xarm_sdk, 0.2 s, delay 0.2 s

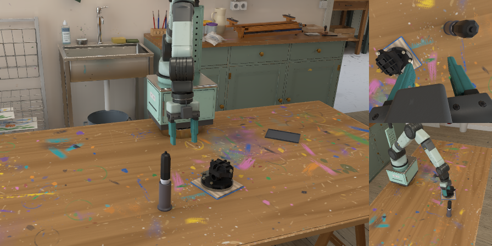R 512 -181 210, 15 1 -99, -4 -100 -1, 60. Camera 1626 -619 775, -86 34 -39, 35 94 4
arm.set_servo_cartesian([511.7, -180.8, 209.6, -179.3, -8.7, -2.3])
arm.set_gripper_position(543)

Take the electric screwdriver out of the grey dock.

arm.set_servo_cartesian([552.6, -243.4, 235.6, -179.9, -0.7, -18.4])
